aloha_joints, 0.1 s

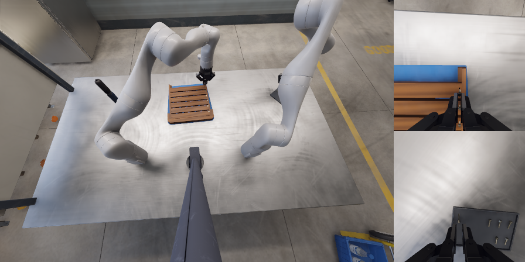R joints -12 49 40 92 -37 53 18, 480 -632 59, 0 0 -100, -74 -67 0, 10. L joints 48 58 15 57 -14 67 -37, 537 -99 78, 0 0 -100, 5 -100 0, 4. Camera -104 -3 800, 36 -2 -93, -6 -100 0
[0.840, 1.004, 0.268, 0.994, -0.245, 1.172, -0.645, 0.05, -0.218, 0.858, 0.699, 1.598, -0.653, 0.933, 0.319, 0.12]

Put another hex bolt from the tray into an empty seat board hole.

[0.840, 1.004, 0.268, 0.994, -0.245, 1.172, -0.645, 0.00, -0.221, 0.860, 0.698, 1.598, -0.653, 0.931, 0.322, 0.15]
